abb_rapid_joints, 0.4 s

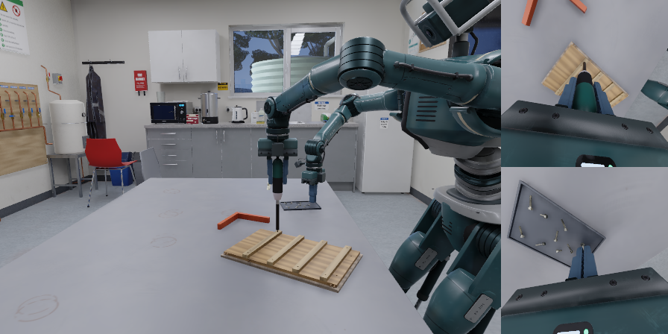R joints 84 66 -119 111 -107 59 85, 368 -325 25, 0 0 -100, -58 -82 0, 2. L joints 103 9 -115 74 -70 72 -31, 515 19 186, 0 -1 -100, -100 1 0, 30. Torso joints 404. Base. Camera 529 948 404, 7 -98 -19, -100 -7 -1
T_ROB_R: MoveAbsJ [83.7,66.3,-119.1,110.6,-106.6,58.9,85.1], vmax, fine, tool0;
T_ROB_R: g_MoveTo 1.5;
T_ROB_L: MoveAbsJ [102.8,8.8,-114.8,74.1,-70.5,71.9,-31.3], vmax, fine, tool0;
T_ROB_L: g_MoveTo 30.5;
Set_torso [404.2];
Set_base [0.0,0.0,0.0];

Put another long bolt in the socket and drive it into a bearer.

T_ROB_R: MoveAbsJ [87.7,68.9,-116.2,113.5,-101.4,62.5,72.5], vmax, fine, tool0;
T_ROB_R: g_MoveTo 0.0;
T_ROB_L: MoveAbsJ [102.7,8.8,-114.9,74.3,-70.7,71.7,-31.1], vmax, fine, tool0;
T_ROB_L: g_MoveTo 0.0;
